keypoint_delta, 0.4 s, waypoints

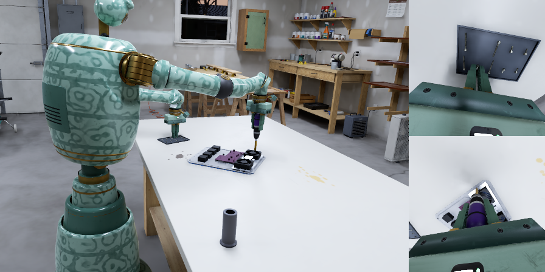R 263 410 1571, 0 100 0, 70 0 -71, 32. L -140 542 1824, 1 100 0, -83 1 -56, 6. Base. Camera 557, 1 28 96, 100 -4 0

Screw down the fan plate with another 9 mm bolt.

R500486499523500478478500524 L501501500504501504494501497 B500500500
